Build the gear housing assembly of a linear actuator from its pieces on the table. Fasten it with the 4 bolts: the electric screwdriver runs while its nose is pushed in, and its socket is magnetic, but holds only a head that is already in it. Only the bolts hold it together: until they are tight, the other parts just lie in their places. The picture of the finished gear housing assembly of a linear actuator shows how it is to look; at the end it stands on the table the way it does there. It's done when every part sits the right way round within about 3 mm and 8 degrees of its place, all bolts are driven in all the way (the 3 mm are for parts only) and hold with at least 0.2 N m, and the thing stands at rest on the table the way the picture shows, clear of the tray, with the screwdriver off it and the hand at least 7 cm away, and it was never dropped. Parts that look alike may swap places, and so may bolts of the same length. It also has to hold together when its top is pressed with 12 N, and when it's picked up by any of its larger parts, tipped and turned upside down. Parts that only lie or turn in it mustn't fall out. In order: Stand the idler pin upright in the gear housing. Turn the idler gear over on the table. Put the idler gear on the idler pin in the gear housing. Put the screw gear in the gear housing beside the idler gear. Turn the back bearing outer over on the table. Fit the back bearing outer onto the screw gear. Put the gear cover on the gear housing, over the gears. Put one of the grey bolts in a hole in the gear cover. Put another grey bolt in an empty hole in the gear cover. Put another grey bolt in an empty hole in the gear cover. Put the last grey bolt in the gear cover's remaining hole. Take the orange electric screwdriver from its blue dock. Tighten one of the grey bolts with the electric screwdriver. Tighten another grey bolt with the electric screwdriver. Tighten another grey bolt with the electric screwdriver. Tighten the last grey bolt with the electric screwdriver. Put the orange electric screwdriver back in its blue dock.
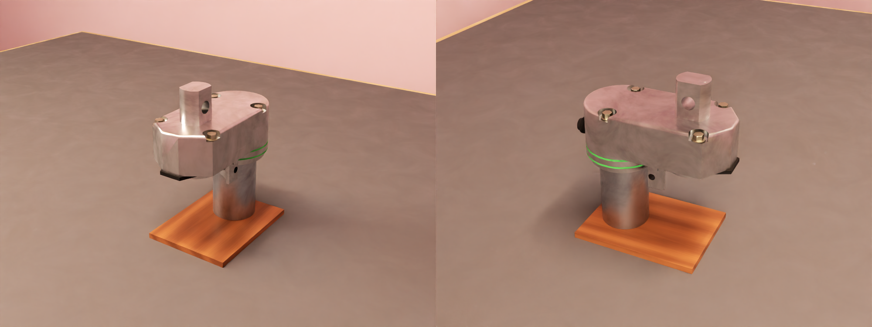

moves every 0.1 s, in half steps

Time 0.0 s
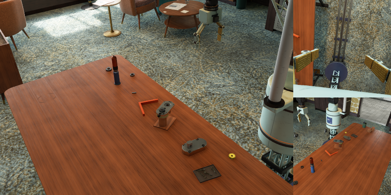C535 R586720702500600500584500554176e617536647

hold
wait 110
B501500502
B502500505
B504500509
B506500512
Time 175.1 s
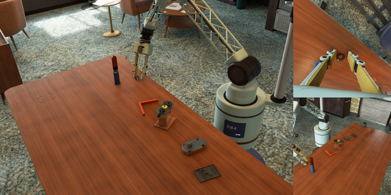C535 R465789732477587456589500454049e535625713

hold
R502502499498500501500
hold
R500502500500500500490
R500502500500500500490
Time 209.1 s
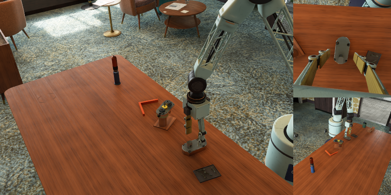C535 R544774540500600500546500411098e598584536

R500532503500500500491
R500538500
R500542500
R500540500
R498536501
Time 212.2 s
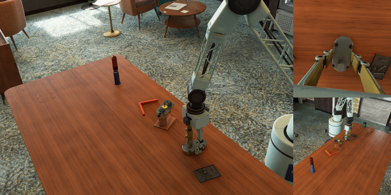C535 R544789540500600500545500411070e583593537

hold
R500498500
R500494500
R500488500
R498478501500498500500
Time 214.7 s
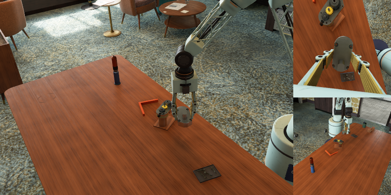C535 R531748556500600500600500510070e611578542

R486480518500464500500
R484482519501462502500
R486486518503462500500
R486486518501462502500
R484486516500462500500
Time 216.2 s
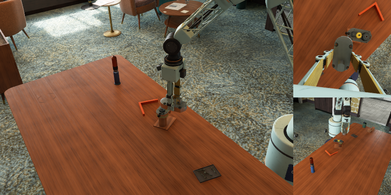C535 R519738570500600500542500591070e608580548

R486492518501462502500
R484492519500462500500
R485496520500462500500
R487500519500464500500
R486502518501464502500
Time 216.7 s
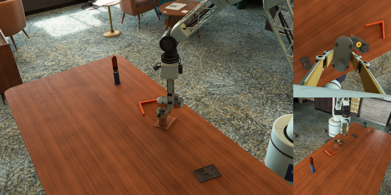C535 R516737575500600500508500600070e606581550

R484504516501462502500
R486508518503462500500
R484510519501462502500
R484512519500462500500
R486514518500462500500
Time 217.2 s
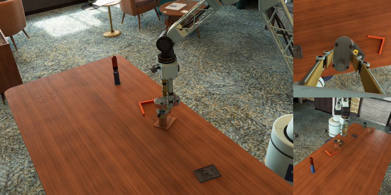C535 R512740580500600500473500596070e601584553

R486518518501464502500
R486516518501464502500
R486518518501462502500
R486522518500462500500
R486522518501462502500
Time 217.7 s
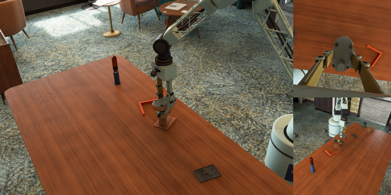C535 R508745585500600500442500582070e596588556

R486520518501462502500
R486522518501462502500
R486524518500464500500
R487522516500468500500
R489516513501474502500
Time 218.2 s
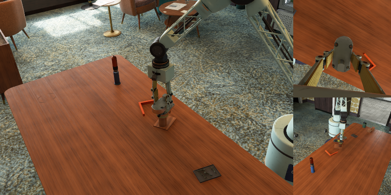C535 R504752589500600500419501558070e590592560

R491512509501480502500
R496506505501488502500
hold
hold
R500498500500498500500
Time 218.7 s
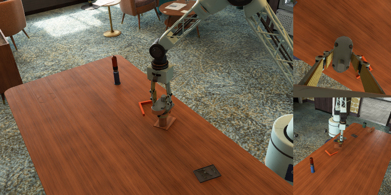C535 R503754590499600500413500550070e589593561

hold
hold
hold
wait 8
R501498502
R505498507
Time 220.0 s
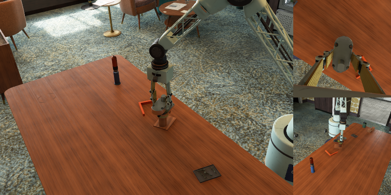C535 R503754591500600500413500549070e589593561

R508498514
R513498522
R518498532
R521500537
R521500537502500499500
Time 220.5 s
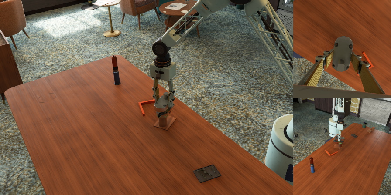C535 R507754598499600499413500549070e591593564

R515502528
R510502520
R504504509
hold
hold
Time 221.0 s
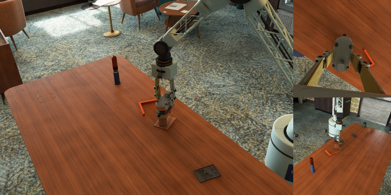C535 R509755601500600500413500549070e591593566

hold
R500498500
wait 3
R500500500
R500502500
R500506500
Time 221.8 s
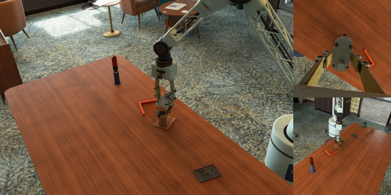C535 R509756601500600500413500549070e591593566

R500508500
R500508500
R502508499
R502508499
R500508500
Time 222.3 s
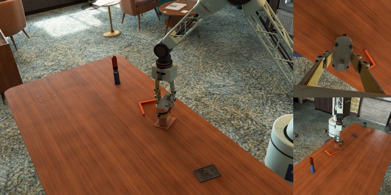C535 R509758601500600500413500549070e590594567

R500508500
R500506500
R500506500
R500504500
R500506500
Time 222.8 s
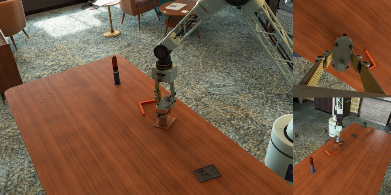C535 R509760601500600500413500549070e589595567

R500506500
R500506500
R500504500
R500504500
R500506500
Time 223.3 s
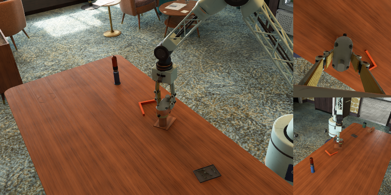C535 R509762601499600499413500549070e588596568

R500506500
R500506500
hold
R500498500
hold
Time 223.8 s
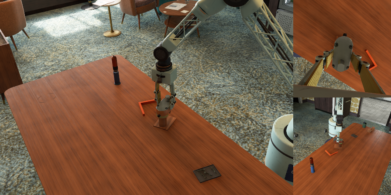C535 R509762601500600501413500549070e587596568

hold
hold
hold
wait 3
R501502502
hold
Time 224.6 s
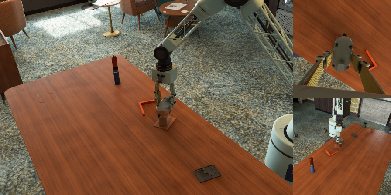C535 R509762601500600501413500549070e587596568

R501504502
R502504503
hold
R502506503
R501506502
R500506500
R499506498
R498504497
hold
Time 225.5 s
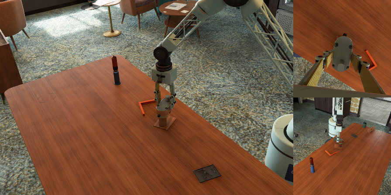C535 R509762601500600501413500549070e587596568

R498506497
hold
hold
R499504498
R500504500
R500506500
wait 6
R500508500498500501515
hold
hold
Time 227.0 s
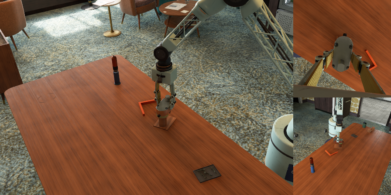C535 R509763601500600500413500549078e587596568

hold
hold
R500498500
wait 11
R500496500
R500492500
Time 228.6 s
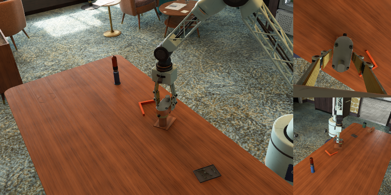C535 R509763601500600500413500549085e587596568

R500482500
R500474500
R502464496
R505458489
R511454475500496500500
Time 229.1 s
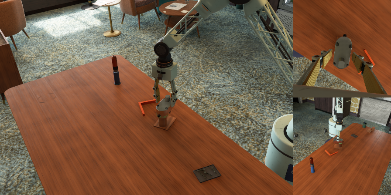C535 R509755600500600500413500549085e591593566

R519456457500494500500
R526462437502492499504
R531470419500488497500
R537482404499486498500
R541496399499486498500
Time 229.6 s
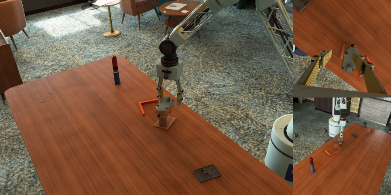C535 R516747583499600501409499541089e601584555

R542508397496486498500
R542516397496486498500
R541522399496486498500
R543524398496486498500
R540526398496488498500
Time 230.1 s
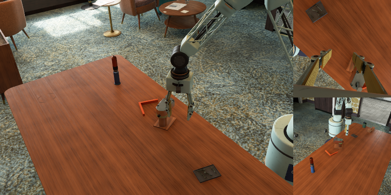C535 R526751557499600501404499530089e607580542

R540524398496488498500
R538526399496486498504
R538528399496486498500
R538528399496486498500
R541526399496486498497
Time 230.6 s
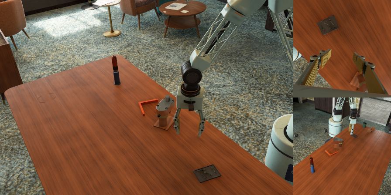C535 R536756533499600502402499519093e608578529

R541526402494486499500
R542528401494486499500
R541534402494486499500
R539540403494488499500
R535548408496488498500
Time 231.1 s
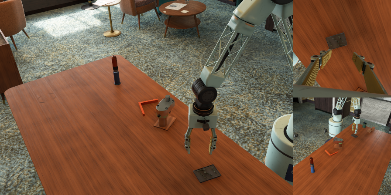C535 R547765505499600502400499506090e607579515

R533556412496488498500
R531560419494488499500
R527558431493490497500
R522546448
R513534464494496499500
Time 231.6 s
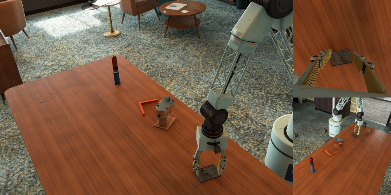C535 R554779486500600501400500497090e599586501

R508518480
R501510492497498500500
hold
R500500500
hold
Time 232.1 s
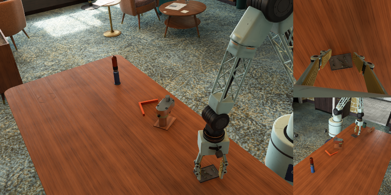C535 R555781484500600500400500496090e597588499

hold
hold
hold
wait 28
R500500500500500500503
R500500500504498499503
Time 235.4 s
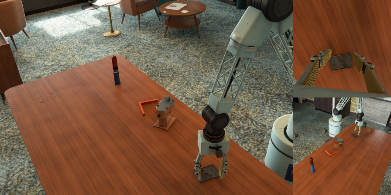C535 R555781484500600500400500496090e597588499

R500500500510494500493
R498500501516490501500
R500500503524488503483
R498502504530484504500
R498502504535482504493
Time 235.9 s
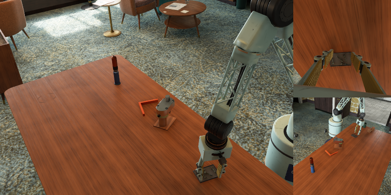C535 R555781484498598517401501485071e598589491

R497500507537482508500
R496498505537482510493
R496498505537482510500
R496500505537482510495
R498500504535482512500
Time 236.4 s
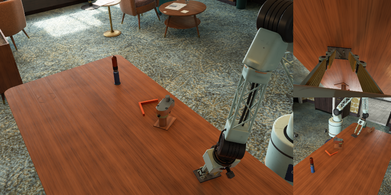C535 R554781485486589544405500470055e599595473

R498500504534480513497
R498500504535480514500
R498500504535480514500
R498500504534482517500
R498502504534482517500
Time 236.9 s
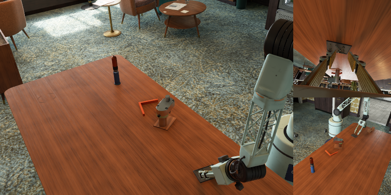C535 R553781486468571563411500454052e599605453

R498504504533482518500
R498504504530482518500
R500504503526484516500
R501504502522486514500
R501504502515490511500
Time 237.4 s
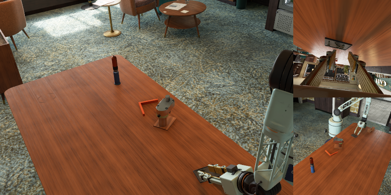C535 R553782487451551571418501442052e599620434

hold
R498500501504498502500
hold
hold
hold
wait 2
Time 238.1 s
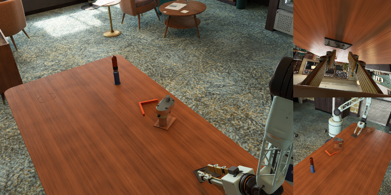C535 R553782487449548571419501441052e598624430

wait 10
R500502500500500500467
R500504500
R500506500
R500508500
R500510500
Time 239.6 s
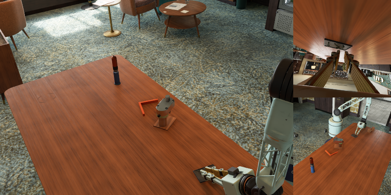C535 R553784487449548571419501441019e598625429

R498512501
R500512503
R500512500
R500512500
R500512500
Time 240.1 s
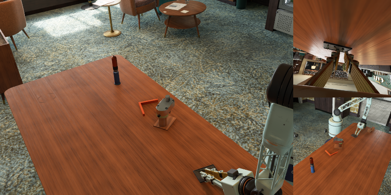C535 R553787487449548571419501441019e596628428

R500512500
R500508497500500500500
R499508498
R500508500
R501508502
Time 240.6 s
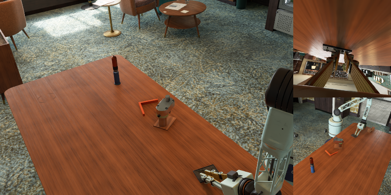C535 R553789487449548571419501441019e595631426

R501506502
R500506500
R500500500
hold
hold
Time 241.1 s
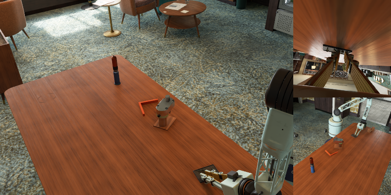C535 R553789487449548571419501441019e595631426

hold
hold
hold
R500500500500500500481
hold
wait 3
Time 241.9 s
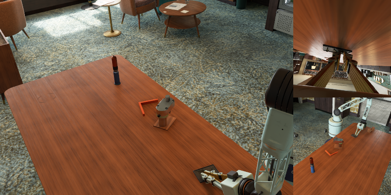C535 R553789487449548571419501441011e595631426

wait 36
R500496500
R500492500
R500482503500502500500
R497472507499504498500
R497460517495510496500
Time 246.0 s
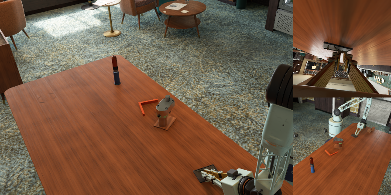C535 R553786488450548572418501442010e596628429

R495450528491514494500
R490444541487522492500
R487442554484528492500
R485446562483532490500
R486448564481534491500
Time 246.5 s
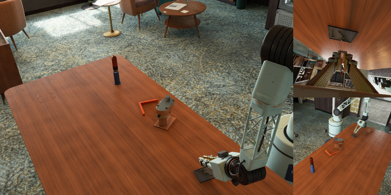C535 R550772499468560573409501459010e596606454

R488454563481534494500
R487460561481532494500
R486466564481532494500
R486470564480532497500
R486476564479532498500
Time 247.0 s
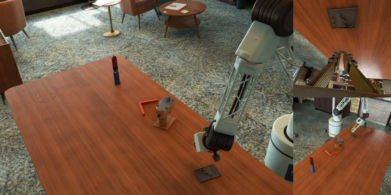C535 R547762515493575566401501488010e596592483

R485476562480532500500
R485478562481532501500
R485478562481532501500
R487480561480532502500
R487480561479532505500
